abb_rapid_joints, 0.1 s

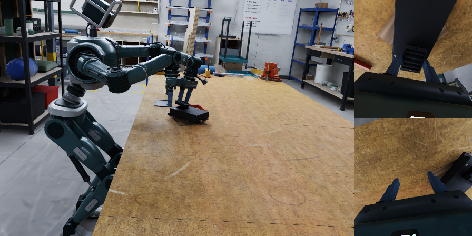R joints 81 56 -68 106 -90 105 -131, 440 -270 142, 0 1 -100, 0 100 1, 74. L joints 98 -8 -105 46 -64 91 12, 511 -56 98, -20 0 -98, -62 -78 13, 54. Torso joints 275. Base. Camera 431 -1693 511, 3 95 -30, 100 -1 6
T_ROB_R: MoveAbsJ [81.2,56.3,-67.7,106.4,-90.3,105.4,-130.8], vmax, fine, tool0;
T_ROB_R: g_MoveTo 73.9;
T_ROB_L: MoveAbsJ [97.9,-7.9,-105.2,45.6,-63.7,91.3,12.2], vmax, fine, tool0;
T_ROB_L: g_MoveTo 54.4;
Set_torso [275.1];
Set_base [0.0,0.0,0.0];

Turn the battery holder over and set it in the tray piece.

T_ROB_L: MoveAbsJ [97.7,-7.8,-105.2,45.9,-63.9,91.2,11.3], vmax, fine, tool0;
T_ROB_L: g_MoveTo 49.6;
Set_base [0.0,0.1,0.0];
